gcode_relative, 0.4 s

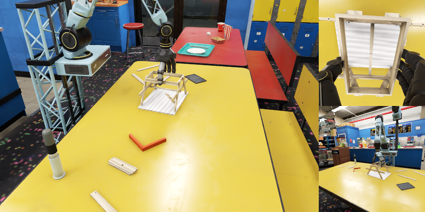R 567 29 160, -1 0 -100, 22 98 0, 127, tips 0 -79 176, 30 72 178, 0 72 178, -30 72 178. Base. Camera 729 -1325 729, -13 86 -49, 99 14 -1

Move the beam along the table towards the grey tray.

G91 G1 X0.2 Y0.1 Z-1.3 A0.0 B0.0 C0.0 S123.8
M100 (thumb) 0.0 -18.6 -3.0
M100 (index) 0.0 9.1 -1.0
M100 (middle) 0.0 10.2 -1.1
M100 (ring) 0.0 10.7 -1.0
